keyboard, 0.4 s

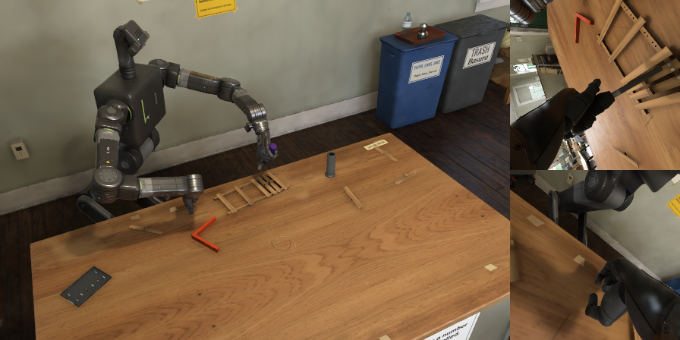R -323 1205 1374, 0 100 0, -38 0 92, 9, tips 17 30 106, 18 64 108, 6 43 74, -10 40 66, -21 39 60. L 45 1085 1515, 72 66 -19, 48 -28 83, 0, tips 64 -97 79, 21 -31 76, 5 -27 65, -11 -26 61, -29 -45 74. Base. Camera 2001, -3 59 80, 100 5 0

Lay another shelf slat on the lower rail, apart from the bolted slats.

R> a53 s15 q16
